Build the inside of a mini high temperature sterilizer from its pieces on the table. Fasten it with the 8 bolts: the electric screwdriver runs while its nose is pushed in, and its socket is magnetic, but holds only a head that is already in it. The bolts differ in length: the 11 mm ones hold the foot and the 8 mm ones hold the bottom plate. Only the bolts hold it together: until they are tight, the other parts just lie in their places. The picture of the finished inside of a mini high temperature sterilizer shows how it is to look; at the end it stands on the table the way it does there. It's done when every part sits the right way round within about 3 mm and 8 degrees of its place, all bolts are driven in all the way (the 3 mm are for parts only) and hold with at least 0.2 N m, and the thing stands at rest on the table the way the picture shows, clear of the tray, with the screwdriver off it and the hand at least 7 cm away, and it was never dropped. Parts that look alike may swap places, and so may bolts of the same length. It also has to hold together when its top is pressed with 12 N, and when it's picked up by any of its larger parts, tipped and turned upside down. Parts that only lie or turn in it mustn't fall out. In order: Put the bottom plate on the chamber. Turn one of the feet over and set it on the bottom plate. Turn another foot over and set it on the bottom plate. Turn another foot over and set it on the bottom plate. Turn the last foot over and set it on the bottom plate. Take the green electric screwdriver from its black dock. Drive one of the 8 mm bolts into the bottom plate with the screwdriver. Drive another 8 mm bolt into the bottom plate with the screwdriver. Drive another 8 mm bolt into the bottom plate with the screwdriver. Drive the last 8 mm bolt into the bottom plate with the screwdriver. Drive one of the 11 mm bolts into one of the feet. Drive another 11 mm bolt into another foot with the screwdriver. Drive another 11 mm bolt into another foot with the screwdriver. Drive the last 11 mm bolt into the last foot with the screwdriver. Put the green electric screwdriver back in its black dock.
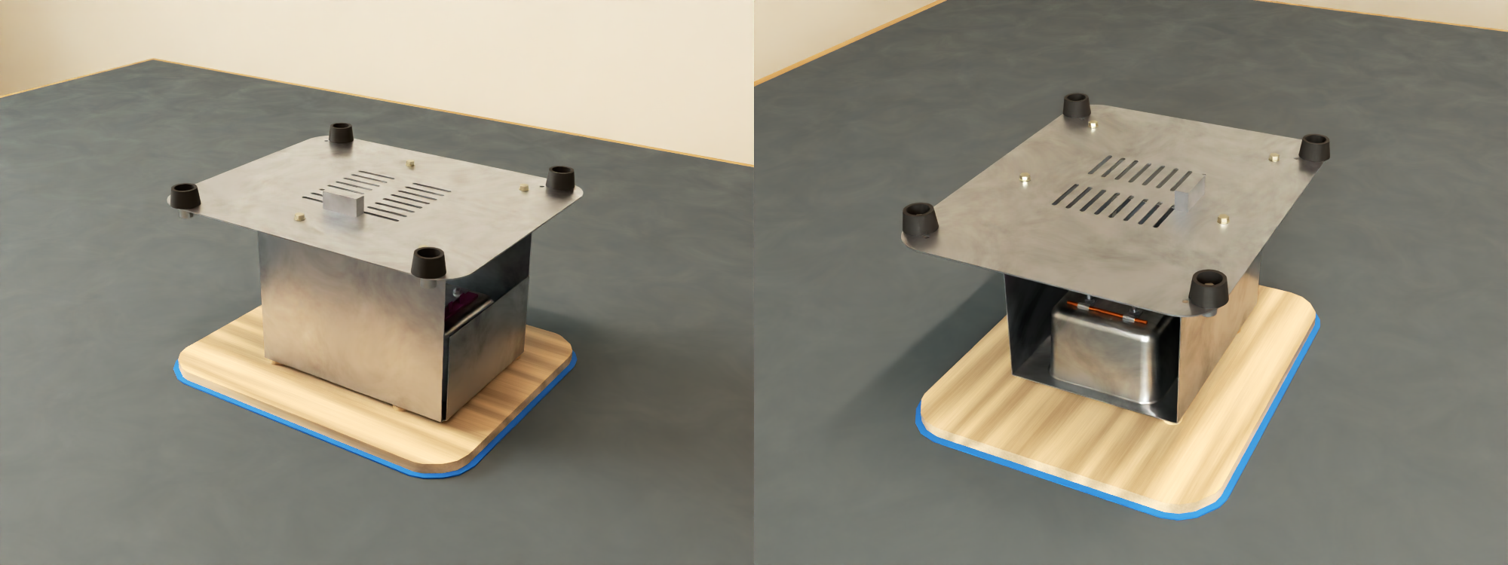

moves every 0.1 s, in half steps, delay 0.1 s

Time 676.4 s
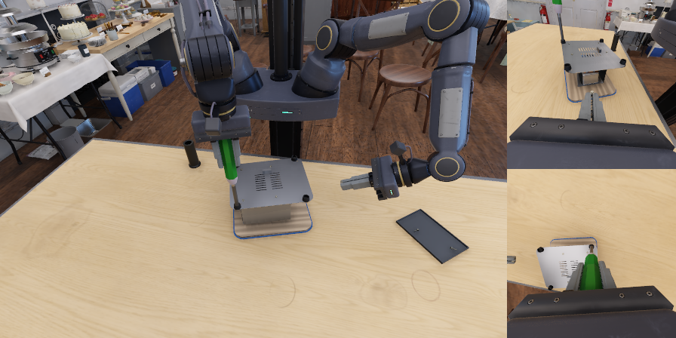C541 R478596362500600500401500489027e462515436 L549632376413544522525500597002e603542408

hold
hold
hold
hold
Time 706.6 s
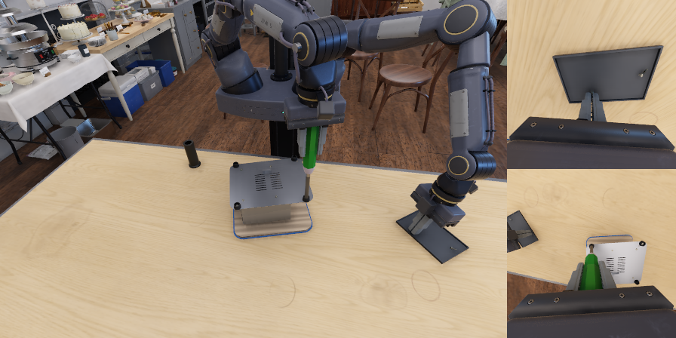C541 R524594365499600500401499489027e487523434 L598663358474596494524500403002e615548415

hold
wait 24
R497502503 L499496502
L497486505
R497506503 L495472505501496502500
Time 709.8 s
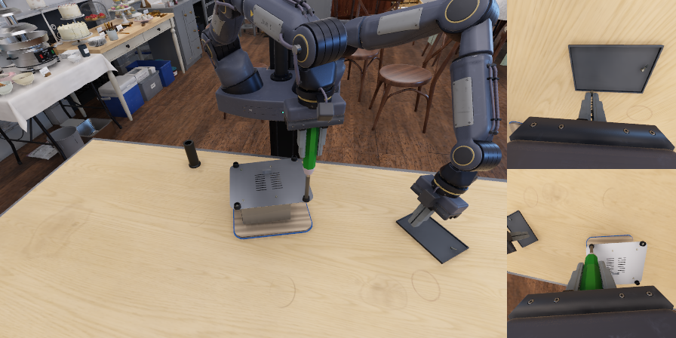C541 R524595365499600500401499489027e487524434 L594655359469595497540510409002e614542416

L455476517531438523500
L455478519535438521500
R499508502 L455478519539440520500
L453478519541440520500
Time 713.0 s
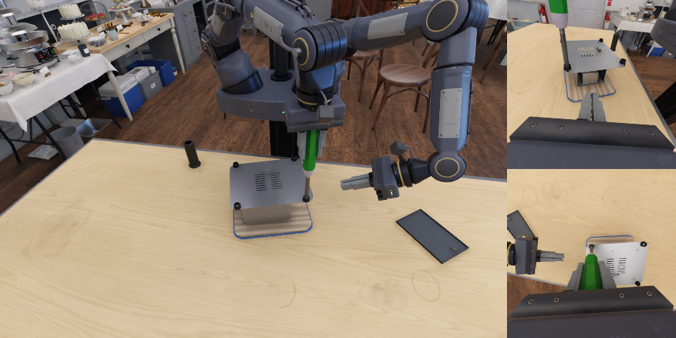C541 R524596365499600500401499489027e487524434 L549632376413544523525500597002e602542407

hold
hold
hold
hold
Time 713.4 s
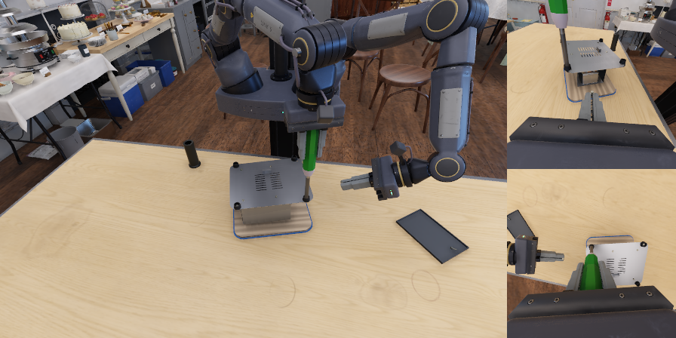C541 R524596365499600500401499489027e487524434 L549632376413544523525500597002e602542407

hold
hold
hold
hold
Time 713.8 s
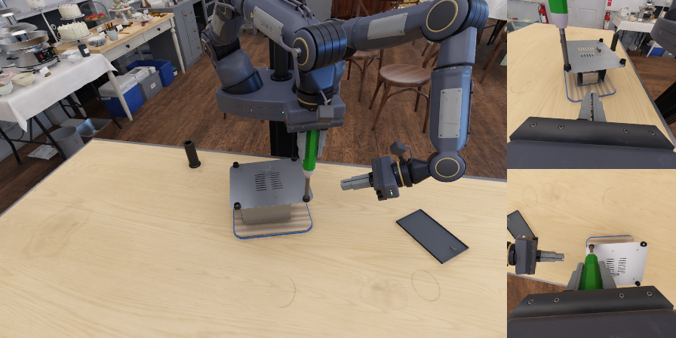C541 R524596365499600500401499489027e487524434 L549632376413544523525500597002e602542407

hold
hold
hold
hold
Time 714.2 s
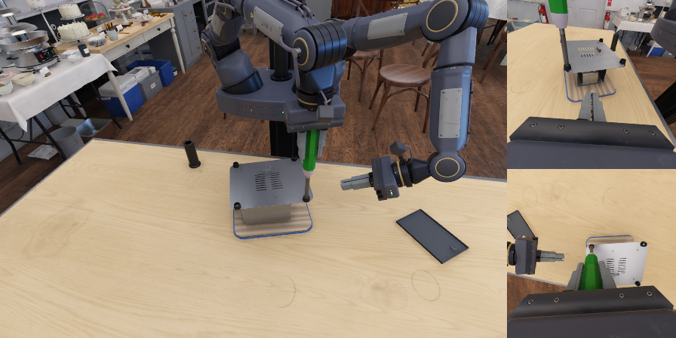C541 R524596365499600500401499489027e487524434 L549632376413544523525500597002e602542407

R499502504
R497494505
R497486505
R499474504500498500500
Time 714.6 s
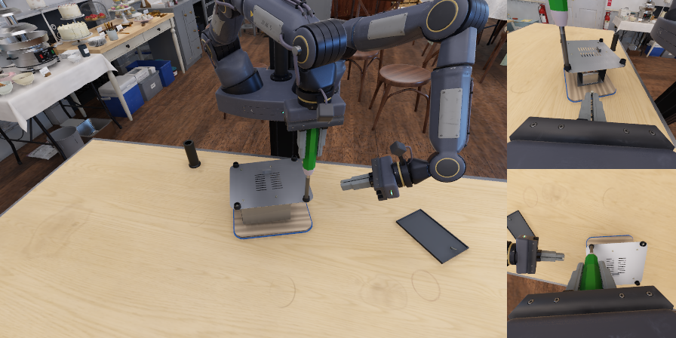C541 R524595365500600499401499489027e487523434 L549632376413544523525500597002e602542407

R504458507500494500500
R518454514500486500500
R534466518500480500500
R549482520500472500500
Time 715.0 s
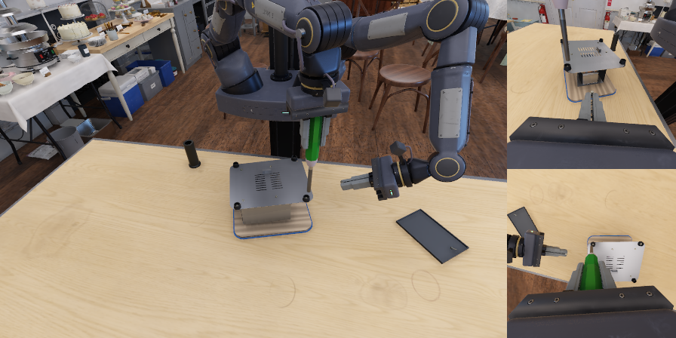C541 R528588367499600500402499481027e489522436 L549632376413544523525500597002e602542407

R558490523499466498500
R559494525500464500500
R561492527500462500500
R557492526500464500500
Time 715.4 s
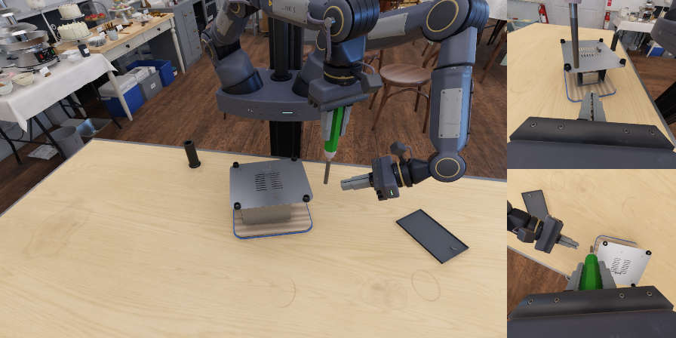C541 R540586371499600500410499457027e496525437 L549632376413544523525500597002e602542407

R553492525499468498500
R538494518499476498500
R525496514500482500500
R510496508
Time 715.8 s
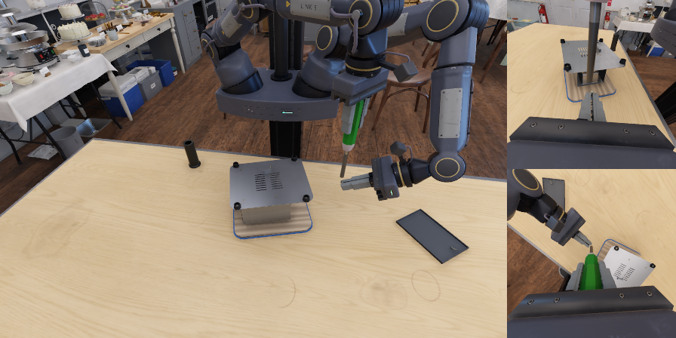C541 R549586375500600500419500441027e501528437 L549632376413544523525500597002e602542407

hold
hold
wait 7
R497498505500498500500
hold
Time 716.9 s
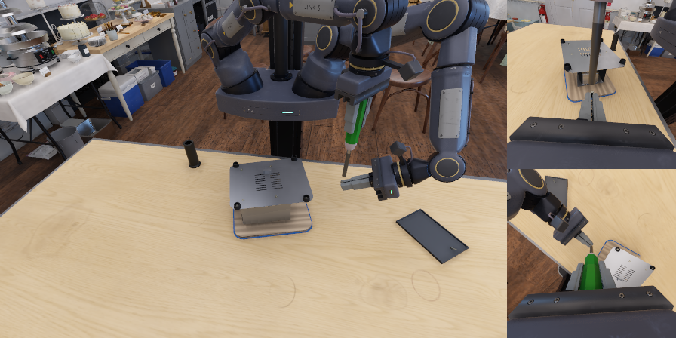C541 R550586375500600500420500440027e502528437 L549632376413544523525500597002e602542407

hold
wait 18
R497508505
R498518507
R498522507
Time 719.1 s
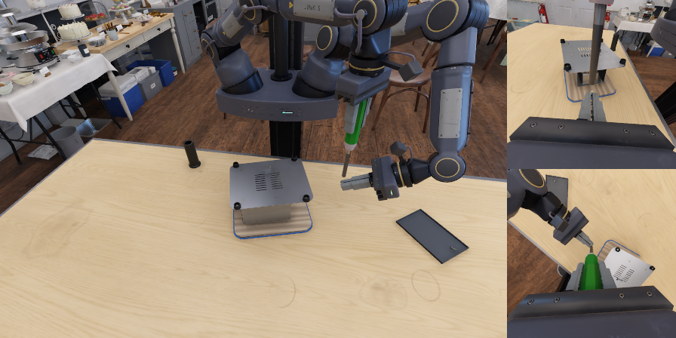C541 R550588375500600500421500439027e501528438 L549632376413544523525500597002e602542407

R498518507
R497512505
R499508502
R498504501
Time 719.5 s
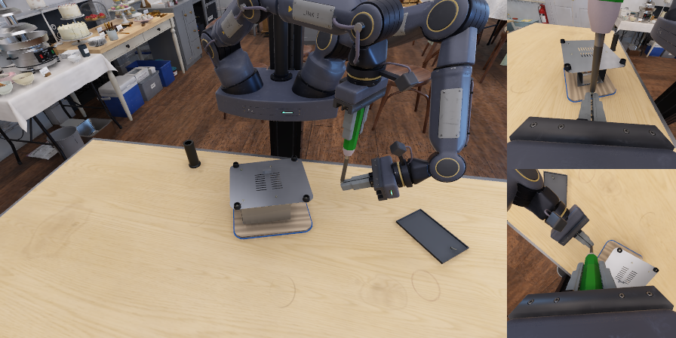C541 R550591376500600500421500439027e501528437 L549632376413544523525500597002e602542407

R498502501
R499500502
R500500506
R500498508
